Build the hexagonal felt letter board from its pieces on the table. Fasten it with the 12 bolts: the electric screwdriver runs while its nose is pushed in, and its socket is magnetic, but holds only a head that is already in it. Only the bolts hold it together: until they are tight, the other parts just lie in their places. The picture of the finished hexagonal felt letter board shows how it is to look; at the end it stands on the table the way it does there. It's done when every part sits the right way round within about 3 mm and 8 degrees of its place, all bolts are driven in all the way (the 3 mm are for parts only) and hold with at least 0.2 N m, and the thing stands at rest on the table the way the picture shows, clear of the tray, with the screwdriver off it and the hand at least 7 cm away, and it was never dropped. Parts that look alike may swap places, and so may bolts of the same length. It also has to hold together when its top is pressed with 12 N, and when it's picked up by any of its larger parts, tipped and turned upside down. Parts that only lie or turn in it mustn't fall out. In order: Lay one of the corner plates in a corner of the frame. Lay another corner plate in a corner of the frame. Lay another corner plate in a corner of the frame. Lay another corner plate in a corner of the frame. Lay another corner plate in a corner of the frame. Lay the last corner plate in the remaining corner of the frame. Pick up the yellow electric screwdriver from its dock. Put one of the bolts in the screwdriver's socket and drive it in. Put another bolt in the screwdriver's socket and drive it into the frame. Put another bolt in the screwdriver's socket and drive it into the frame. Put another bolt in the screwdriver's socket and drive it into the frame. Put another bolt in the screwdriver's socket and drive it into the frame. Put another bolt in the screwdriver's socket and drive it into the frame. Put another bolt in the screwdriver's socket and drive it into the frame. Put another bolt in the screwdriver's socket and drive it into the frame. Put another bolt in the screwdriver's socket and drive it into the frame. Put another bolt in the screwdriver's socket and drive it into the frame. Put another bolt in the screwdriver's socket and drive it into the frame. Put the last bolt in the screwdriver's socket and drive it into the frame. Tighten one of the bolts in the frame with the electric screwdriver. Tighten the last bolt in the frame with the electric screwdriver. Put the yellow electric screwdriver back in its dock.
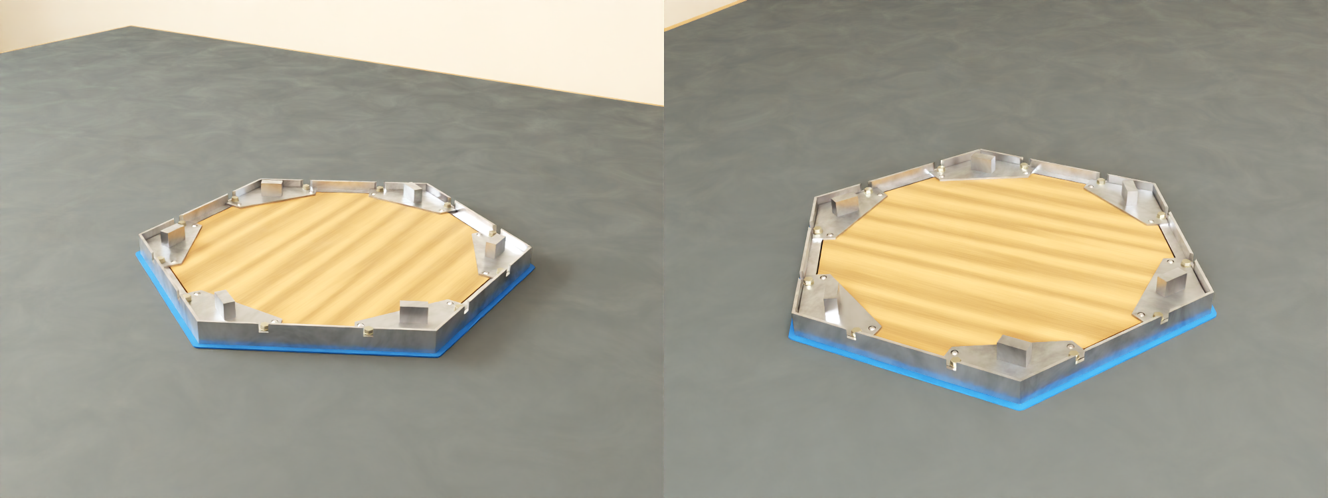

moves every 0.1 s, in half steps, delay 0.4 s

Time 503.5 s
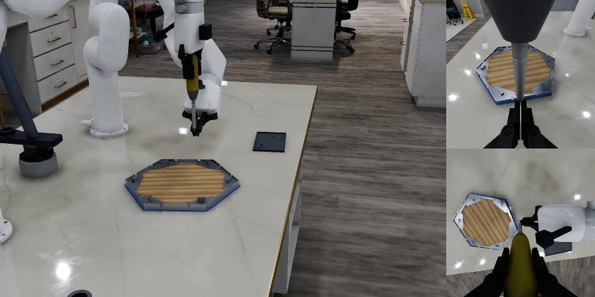C523 R478590593501600500547499588034e398528521 L478633597481552417403500523002e426518659

R500500500500480500500 L500498500498500500500
R500500500500436500500
R502500500500426500500
R500500502500424500500
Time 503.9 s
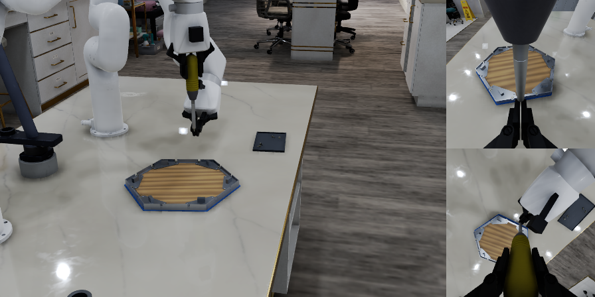C523 R478590593501600500594499533034e396528522 L478633597481552417403500523002e425518659

R500498502500426500500
R500498500500426500500
R500500500500424500500
R500500500500430500500
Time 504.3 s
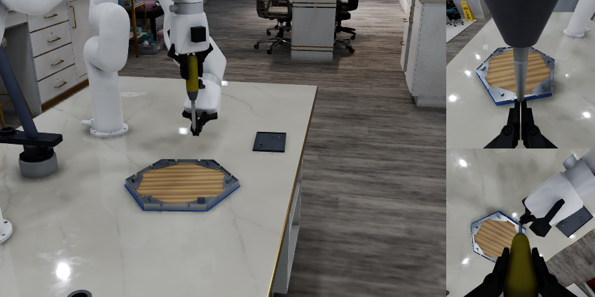C523 R478590593501600501580499560034e397528522 L478633597481552417403500523002e426518659

R500500500500440500500
R498500500500474500500
R498500500500514500500e494500508
R498500500500526500500
